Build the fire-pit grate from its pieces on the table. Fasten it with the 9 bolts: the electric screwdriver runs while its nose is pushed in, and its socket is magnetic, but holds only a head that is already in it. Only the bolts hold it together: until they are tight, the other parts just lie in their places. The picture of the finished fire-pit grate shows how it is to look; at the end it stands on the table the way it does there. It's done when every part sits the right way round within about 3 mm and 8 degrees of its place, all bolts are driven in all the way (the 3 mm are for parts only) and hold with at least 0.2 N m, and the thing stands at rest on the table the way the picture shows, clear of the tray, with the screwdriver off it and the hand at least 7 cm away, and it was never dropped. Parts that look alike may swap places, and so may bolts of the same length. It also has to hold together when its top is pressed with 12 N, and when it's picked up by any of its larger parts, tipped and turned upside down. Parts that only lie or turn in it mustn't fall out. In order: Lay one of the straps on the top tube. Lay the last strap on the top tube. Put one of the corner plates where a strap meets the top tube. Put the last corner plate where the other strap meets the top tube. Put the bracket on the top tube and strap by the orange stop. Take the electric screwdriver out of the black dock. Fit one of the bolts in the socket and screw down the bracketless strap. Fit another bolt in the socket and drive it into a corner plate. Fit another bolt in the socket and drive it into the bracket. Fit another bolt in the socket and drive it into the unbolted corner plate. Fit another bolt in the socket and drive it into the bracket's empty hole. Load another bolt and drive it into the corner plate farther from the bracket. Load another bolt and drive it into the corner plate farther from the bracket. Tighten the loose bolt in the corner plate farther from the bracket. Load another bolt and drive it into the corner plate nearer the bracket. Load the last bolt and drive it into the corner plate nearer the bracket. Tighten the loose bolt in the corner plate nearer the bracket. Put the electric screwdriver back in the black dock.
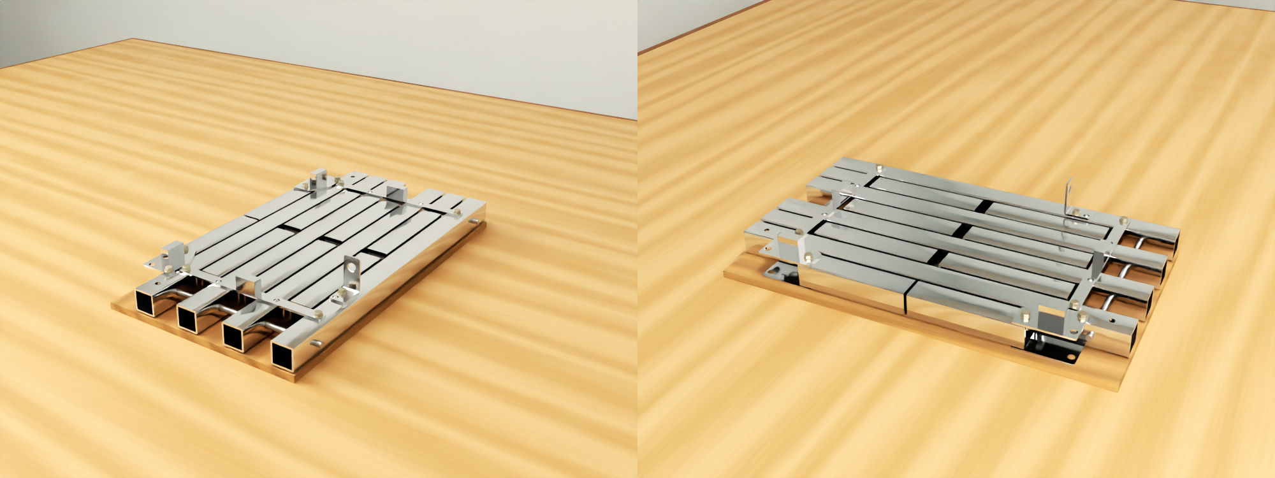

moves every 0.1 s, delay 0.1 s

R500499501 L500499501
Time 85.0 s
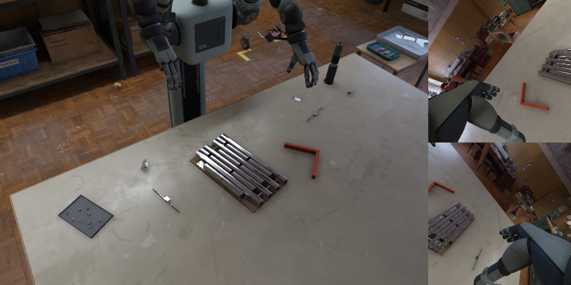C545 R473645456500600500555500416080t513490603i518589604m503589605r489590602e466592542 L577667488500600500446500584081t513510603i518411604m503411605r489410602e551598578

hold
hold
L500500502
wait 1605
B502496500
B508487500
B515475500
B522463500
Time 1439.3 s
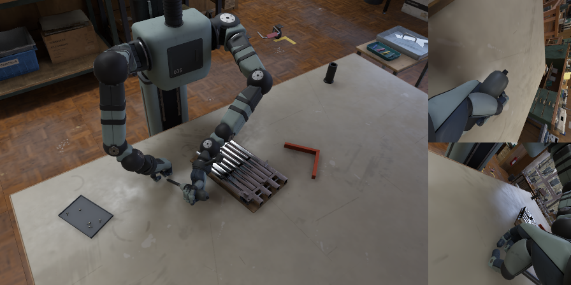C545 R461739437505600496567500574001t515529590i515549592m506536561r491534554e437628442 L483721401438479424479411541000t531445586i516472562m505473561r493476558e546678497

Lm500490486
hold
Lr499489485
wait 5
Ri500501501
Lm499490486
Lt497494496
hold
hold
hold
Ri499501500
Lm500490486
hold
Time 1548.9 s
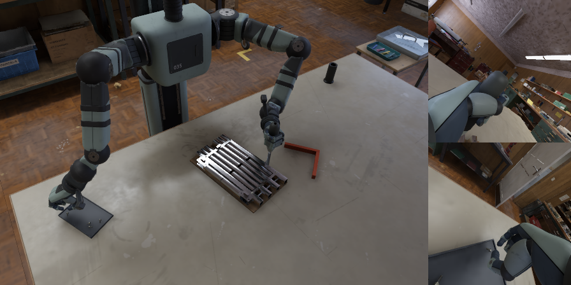C545 R390732399501600500400501498004t515527591i515551592m505537562r491534555e427627439 L544691434433489426426509566000t531445585i517472562m505473561r493476558e583665531

hold
Li503491483
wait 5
Li502491483
hold
hold
Lt498494497
hold
Li501491482
Lm499490486
hold
Lt497493496
hold
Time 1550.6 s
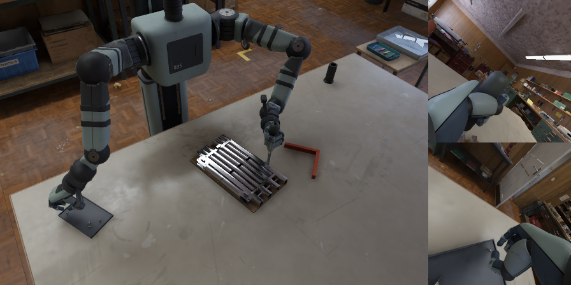C545 R390732399501600500400501498004t515527591i515551592m505537562r491534555e427627439 L544691434433489426426509566000t531445586i516472562m504473561r493476557e583665531

hold
Lm500490487
hold
hold
Lm501490487
hold
hold
Lt497493495
hold
Li502491483
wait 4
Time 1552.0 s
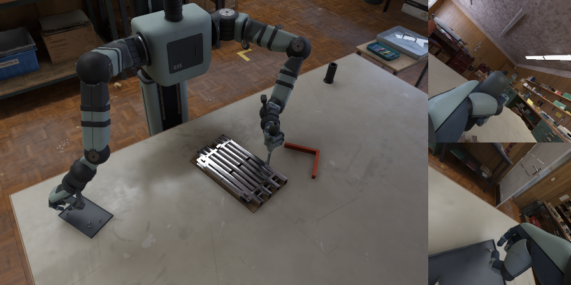C545 R390732399501600500400501498004t515527591i515551592m505537562r491534555e427627439 L544691434433489426426509566000t531445585i516472562m505473561r493476557e583665531

hold
hold
hold
Lt498494497
Lm500490486
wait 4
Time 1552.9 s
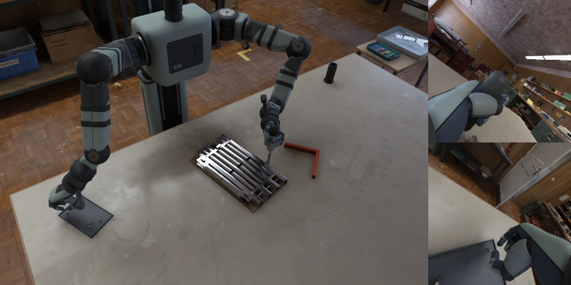C545 R390732399501600500400501498004t515527591i515551592m505537562r491534555e427627439 L544691434433489426426509566000t531445586i516472562m505473561r493476557e583665531

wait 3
Lr500489486
hold
Lt497493495
hold
hold
Lm499490487
hold
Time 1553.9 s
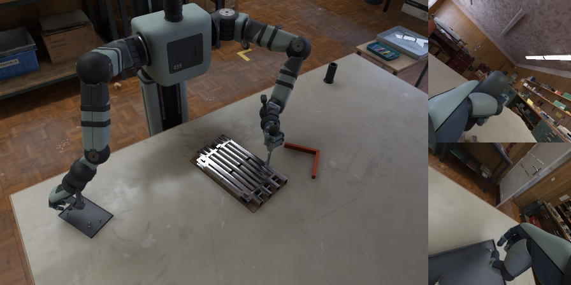C545 R390732399501600500400501498004t515527591i515551592m505537562r491534555e427627439 L544691434433489426426509566000t531445585i516472562m505473561r493476558e583665531

hold
Lr499489485
Lt498494497
Lm500490487
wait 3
Lm501490487
hold
hold
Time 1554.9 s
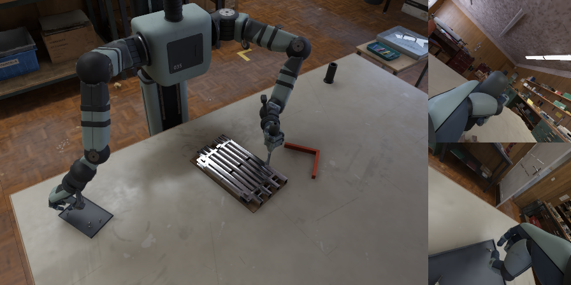C545 R390732399501600500400501498004t515527591i515551592m505537562r491534555e427627439 L544691434433489426426509566000t531445586i516472562m505473561r493476558e583665531

hold
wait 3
Lr498489485
hold
hold
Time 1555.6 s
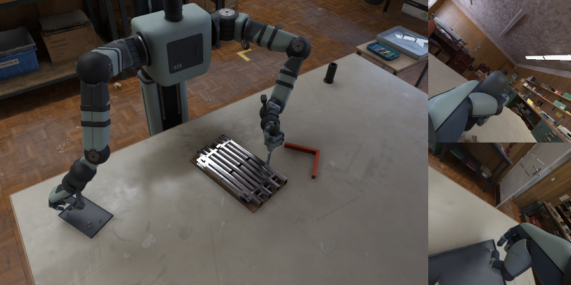C545 R390732399501600500400501498004t515527591i515551592m505537562r491534555e427627439 L544691434433489426426509566000t531445586i516472562m505473561r492476557e583665531

Lm500490486
Lt497493495
hold
Lr499489486
hold
hold
Lr500489485
Lt498494497
hold
hold
hold
Lm499490487
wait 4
Lm500490487
hold
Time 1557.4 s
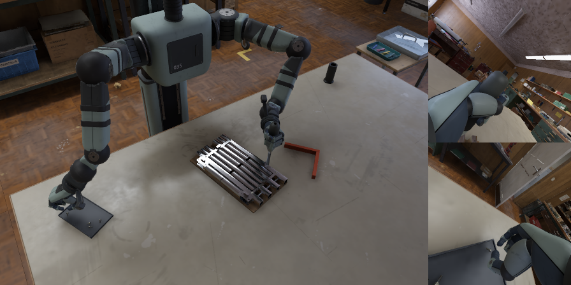C545 R390732399501600500400501498004t515527591i515551592m505537562r491534555e427627439 L544691434433489426426509566000t531445586i516472562m504473561r493476557e583665531

hold
hold
Lm501490487
Lr499489486
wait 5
Lt497493495
hold
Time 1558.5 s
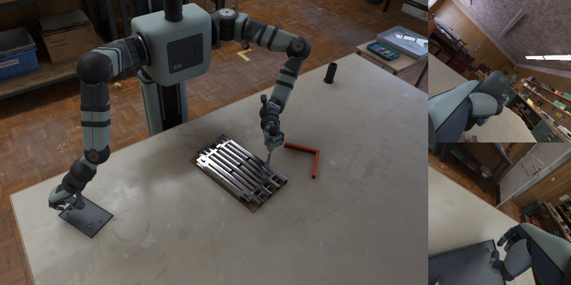C545 R390732399501600500400501498004t515527591i515551592m505537562r491534555e427627439 L544691434433489426426509566000t531445585i516472562m505473561r493476558e583665531

hold
Lm500490486
hold
hold
Lt498494497r498489485
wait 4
Li502491482r499489485
hold
Lm499490487
hold
Lr500489485
hold
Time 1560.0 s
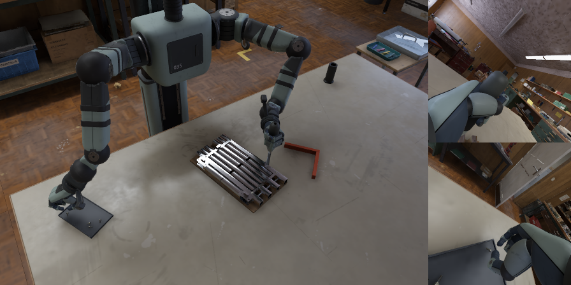C545 R390732399501600500400501498004t515527591i515551592m505537562r491534555e427627439 L544691434433489426426509566000t531445586i516472562m504473561r493476557e583665531

hold
Lm500490487
hold
hold
Lm501490487
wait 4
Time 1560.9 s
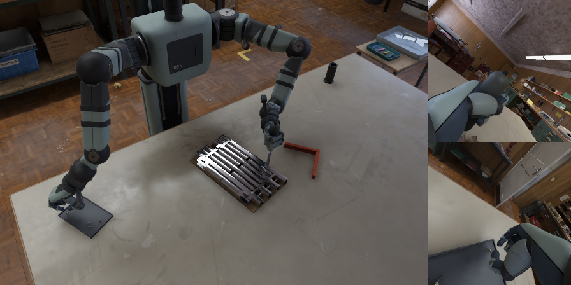C545 R390732399501600500400501498004t515527591i515551592m505537562r491534555e427627439 L544691434433489426426509566000t531445586i516472562m505473561r493476557e583665531

Lr499489486
hold
hold
hold
Lt497493495
hold
Lm500490486
hold
hold
hold
Lt498494497
hold
hold
Lm499490487
Li502491483
Lt497493496
hold
hold
hold
Lm500490487
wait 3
Lm501490486
Lr498489485
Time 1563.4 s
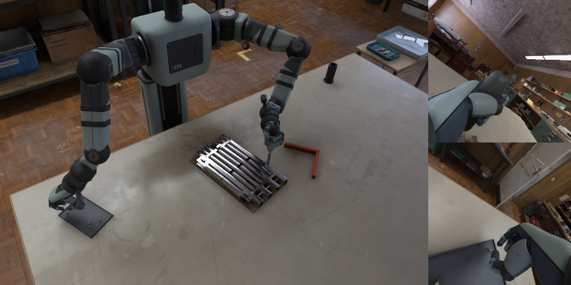C545 R390732399501600500400501498004t515527591i515551592m505537562r491534555e427627439 L544691434433489426426509566000t531445586i516472562m505473561r493476558e583665531

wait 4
Lr499489485
hold
hold
hold
